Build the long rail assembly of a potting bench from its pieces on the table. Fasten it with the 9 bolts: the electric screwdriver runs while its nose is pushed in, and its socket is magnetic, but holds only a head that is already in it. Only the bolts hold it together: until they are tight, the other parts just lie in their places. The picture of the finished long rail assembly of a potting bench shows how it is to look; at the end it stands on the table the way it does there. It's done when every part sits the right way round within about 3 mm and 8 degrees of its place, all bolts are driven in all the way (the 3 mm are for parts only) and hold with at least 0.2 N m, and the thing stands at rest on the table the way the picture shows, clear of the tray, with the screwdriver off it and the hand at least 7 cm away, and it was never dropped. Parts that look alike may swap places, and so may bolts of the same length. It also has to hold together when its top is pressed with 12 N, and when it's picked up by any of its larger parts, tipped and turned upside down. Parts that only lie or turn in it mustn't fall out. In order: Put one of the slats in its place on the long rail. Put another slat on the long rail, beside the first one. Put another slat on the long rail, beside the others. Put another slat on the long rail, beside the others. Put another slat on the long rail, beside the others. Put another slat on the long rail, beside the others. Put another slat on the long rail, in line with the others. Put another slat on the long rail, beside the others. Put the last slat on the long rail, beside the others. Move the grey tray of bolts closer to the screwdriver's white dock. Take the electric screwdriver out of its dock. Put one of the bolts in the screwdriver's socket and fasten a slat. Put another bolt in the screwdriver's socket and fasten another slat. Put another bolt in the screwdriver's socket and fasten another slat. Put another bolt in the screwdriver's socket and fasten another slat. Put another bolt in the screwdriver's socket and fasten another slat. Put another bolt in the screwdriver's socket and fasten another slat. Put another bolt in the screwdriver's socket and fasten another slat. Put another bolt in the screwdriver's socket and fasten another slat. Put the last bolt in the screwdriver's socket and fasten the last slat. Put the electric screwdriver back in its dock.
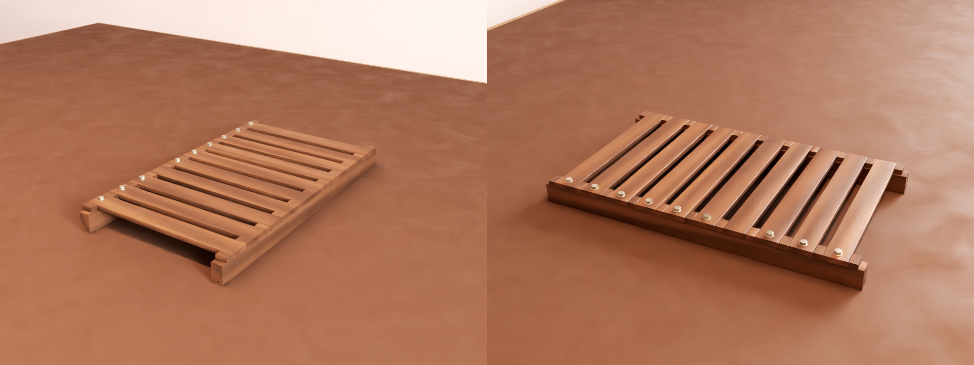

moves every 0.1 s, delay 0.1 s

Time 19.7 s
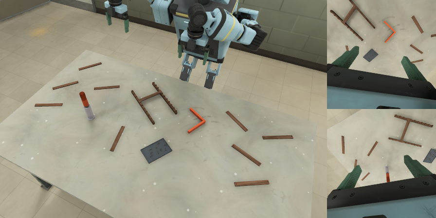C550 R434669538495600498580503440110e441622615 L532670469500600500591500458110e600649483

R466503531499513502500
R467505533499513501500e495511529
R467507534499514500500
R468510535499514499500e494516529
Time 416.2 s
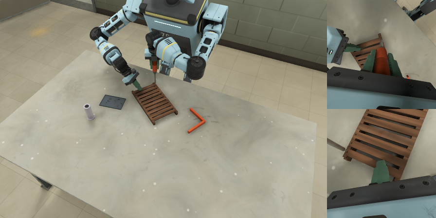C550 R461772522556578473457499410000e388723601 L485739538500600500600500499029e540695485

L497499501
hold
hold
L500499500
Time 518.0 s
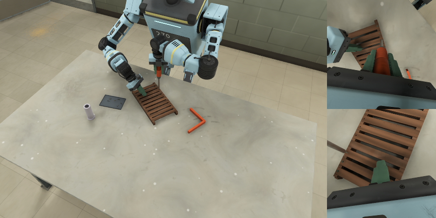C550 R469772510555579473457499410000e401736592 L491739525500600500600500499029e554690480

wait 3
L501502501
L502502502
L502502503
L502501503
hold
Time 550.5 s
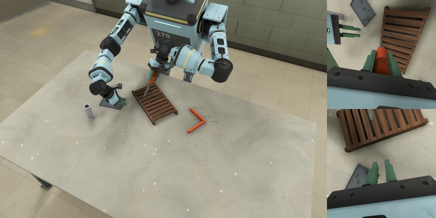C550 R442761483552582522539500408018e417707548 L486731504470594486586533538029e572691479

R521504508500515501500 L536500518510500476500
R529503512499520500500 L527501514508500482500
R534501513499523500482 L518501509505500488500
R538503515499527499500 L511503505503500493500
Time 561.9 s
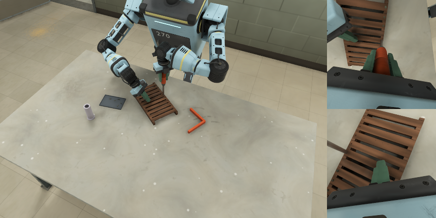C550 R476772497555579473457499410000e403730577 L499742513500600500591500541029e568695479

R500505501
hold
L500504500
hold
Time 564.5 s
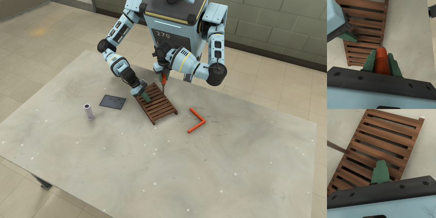C550 R476772497555579473457499410000e404730577 L499742513500600499591500541029e567702481

L500497499e502489497
L500493500e501487497
L500488500e500484496
R500505501501500500514 L500485500
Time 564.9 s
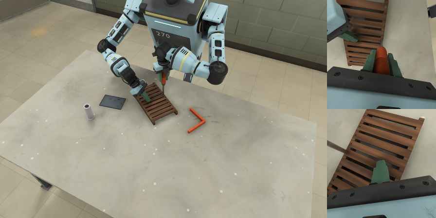C550 R476772497556579473457499410000e403730577 L499741513500600500591501541029e567697480

R500502501501500500509 L500486500e499488497
R499498501501500501500 L500488500
R493493502500499503500 L500490499
R485489502500498505500 L500492500
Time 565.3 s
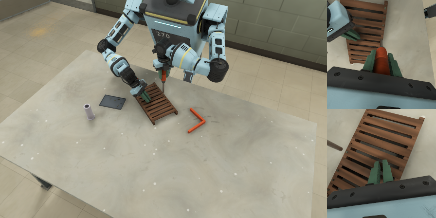C550 R476772497555579474457500410008e403730577 L499735513500600500591500541029e567693479

R474490503501496507500 L500495500e500493499
R465493505502495510500 L499496500e501489499
R457497507503494513500 L500496500e501488499
R453501509503493514500 L500497500
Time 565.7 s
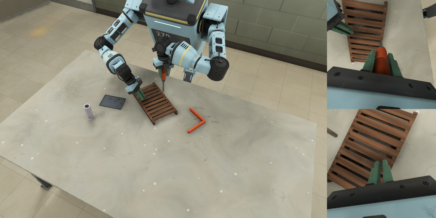C550 R463768499546586478463496407008e397721577 L498733513500600500591500541029e567688479

R450504510504492514500 L500497500e501494499
R449503508504492515500 L500496500
R450503507504492515500 L500497500
R451503507504492514500 L500497501
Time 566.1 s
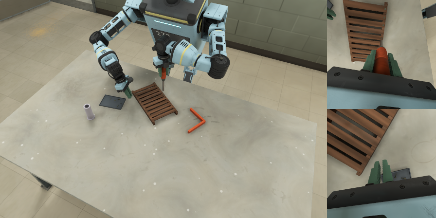C550 R441769503528595487475494403008e392715579 L499731513500600500591500541029e567687478

R451501507505492514500 L500496501
R452501508505492513500e491485500 L500496500
R456502507505493512500 L500497500
R463502506504494510500 L500498500
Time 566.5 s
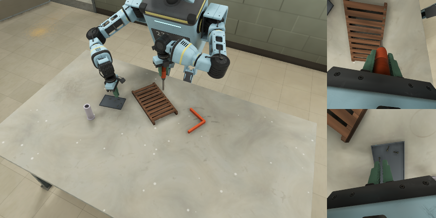C550 R420770506509599496488497401008e388709580 L499730513500600500591500541029e567687478

R473500504503496507500 L500497500
R482500503502497505500
hold
R498501500
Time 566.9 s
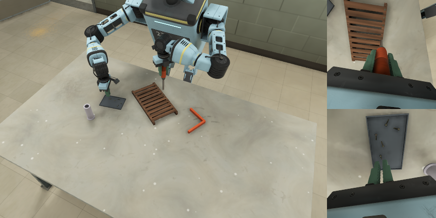C550 R409770507500600500494500400008e387707581 L499729513500600500591500541029e567686478

hold
hold
hold
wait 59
R500502500
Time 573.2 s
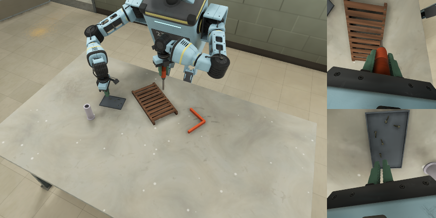C550 R409770507500600500494500400008e387708581 L499730513500600500591500541029e567686478

R500504500
R501508500
R501511500
R500513501
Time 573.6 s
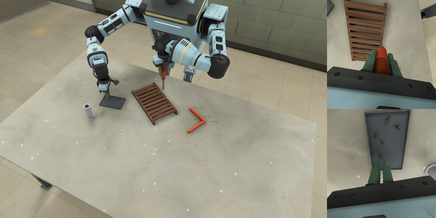C550 R409773507500600500494500400008e388709581 L499730513500600500591500541029e567686478

R500514501
R500513500
R500510500
R500506500
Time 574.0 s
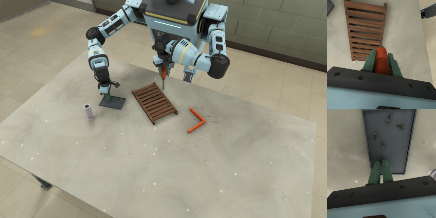C550 R409779508500600500494500400008e389711581 L499730513500600500591500541029e567686478

R501504500
hold
hold
R500501500500500500492
hold
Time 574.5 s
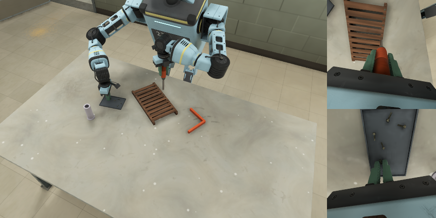C550 R409779507500600500494500400008e389712581 L499730513500600500591500541029e567686478

hold
hold
hold
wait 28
R500499501 L499499499500501501500
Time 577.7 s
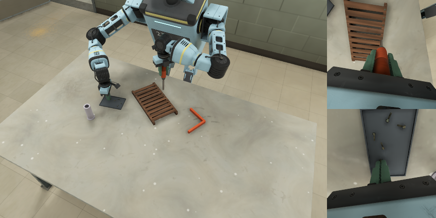C550 R409779507500600500494500400002e389712581 L499730513500600500591500541029e567686478

R500496501 L496499496500502504500
R501491499 L493499494500504508500
R504485498499500498500e497492499 L489499491499507514500
R510482497500500495500 L485499486498510519500
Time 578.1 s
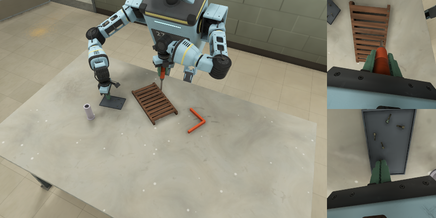C550 R410777507500600500494500400002e389711581 L496729511491600500593508536029e569687478

R518480495500499491500 L482498483498512522500
R527482493500499487500 L480498482497513524500
R536486491499499483500 L479498481495513526500
R543489490499498480500 L479498482494512525500
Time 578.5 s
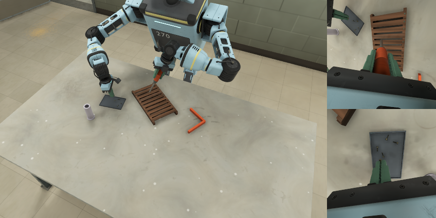C550 R419769505515599500495500400002e388709579 L488729503459591500589541518029e581693479

R546488488499498478500 L479498484494511523500e523515508
R544487488499498479500 L480500487495509519500
R538489489499499481500 L484504490496506513500
R531491491499499485500e508506492 L487505494497503508500
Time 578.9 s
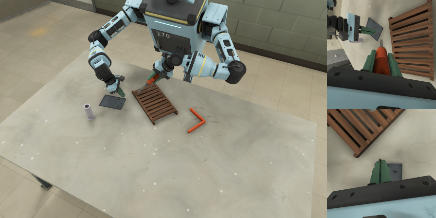C550 R440763499548588499498500400002e394715574 L479730496432573501573568500029e591701483

R522494494500499489500 L491504497499501504500
R512496496500500494500 L495503499
R505499498 L498502500
R501500500499500499500
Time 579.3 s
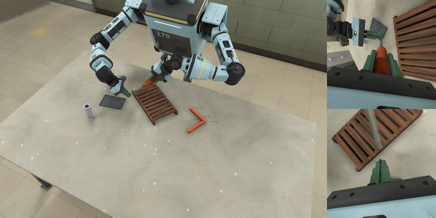C550 R447761497557582500499500400002e396716572 L476731495429571501571571499029e590703483

hold
hold
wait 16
L499500500
L497502501
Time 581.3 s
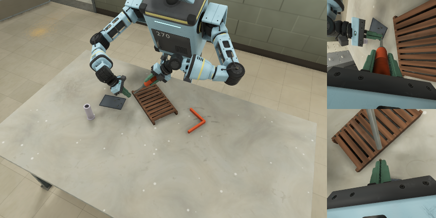C550 R447761498557582499499500400002e396716573 L476731496429571501571571499029e590703483

L495505503
L493508504
L492508503
L493506501
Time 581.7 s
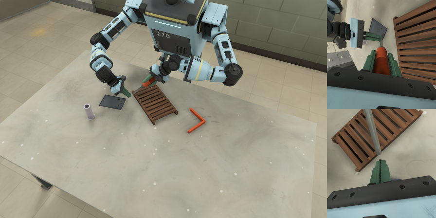C550 R447761498557582499499500400002e396716573 L473735497430571501571570499029e587705483

R500499500 L495504501
L497503500
hold
L500501501
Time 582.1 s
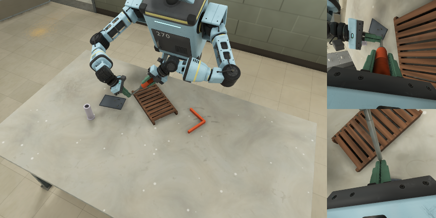C550 R446761498557582499499500400002e396716573 L472736497429571502571571499029e586706484

L500501502
L500502501
L501502500
L501501498
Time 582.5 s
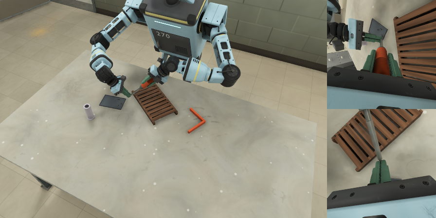C550 R446761498557582499499500400002e396716573 L472737497429571501571571499029e586707484

L500500498
L498499497
R501500500 L497498498
L497497500
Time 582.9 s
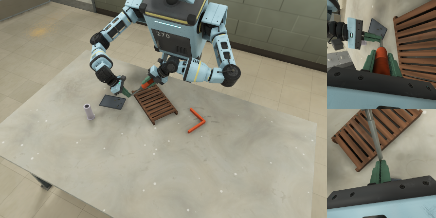C550 R446761498557582499499500400002e396716573 L472736496430571502571570499029e586707484

R501499500 L498497502
L498499503
L499500503
L500501504
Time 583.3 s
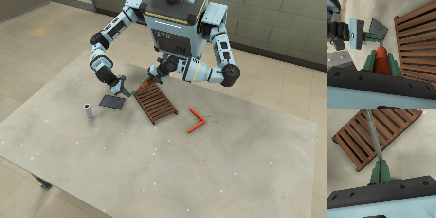C550 R446761498557582499499500400002e396716573 L471736497430571501571570499029e585706483

L501502502
L500503500
L498503499
L495504499
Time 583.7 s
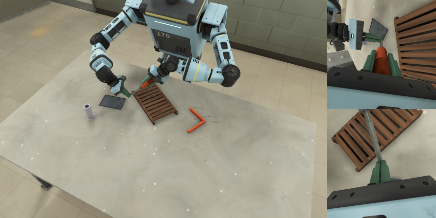C550 R446761498557582499499500400002e396716573 L471736497429571501571571499029e586707484

L494505499500500500500
hold
L499502500
L501499500
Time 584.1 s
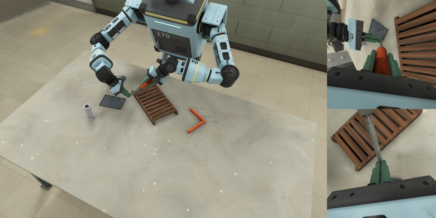C550 R446762498556583499499500400001e396716573 L470737497429571502571571499029e585708484

L502498500
hold
hold
hold
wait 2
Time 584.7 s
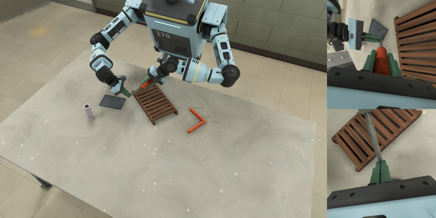C550 R446761498557582499499500400001e396716573 L471737497429571501571571499029e585707484

hold
R501500500500500500517
hold
hold
hold
